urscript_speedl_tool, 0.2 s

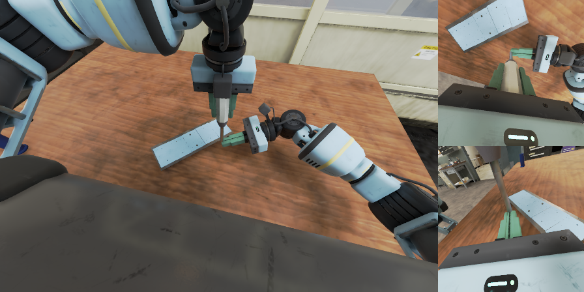R 20 398 260, -96 24 -15, -15 0 99, 1. L 8 259 259, 0 100 0, 100 0 -6, 30. Base. Camera 1246, 0 85 53, 100 0 0

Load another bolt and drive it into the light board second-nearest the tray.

speedl(in_tool([0.000, 0.000, 0.000, 0.00, 0.00, 0.00]), a=5) # right
rq_move(255) # right
speedl(in_tool([0.000, 0.000, 0.000, 0.00, 0.00, 0.00]), a=5) # left
rq_move(221) # left
set_base([0.000, 0.000, 0.00])
